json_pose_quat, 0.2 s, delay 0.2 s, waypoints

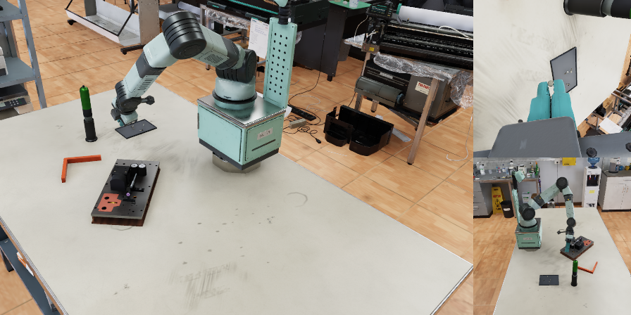R 322 -278 156, -19 -62 -77, 4 -78 62, 6. Camera 1001 1020 933, -59 -60 -54, -74 68 5
{"arm": {"position": [0.322, -0.278, 0.156], "rotation": [0.328, 0.940, -0.010, -0.096], "gripper": 0.006}}

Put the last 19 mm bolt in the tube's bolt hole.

{"arm": {"position": [0.371, -0.191, 0.158], "rotation": [0.289, 0.947, -0.130, 0.047], "gripper": 0.000}}
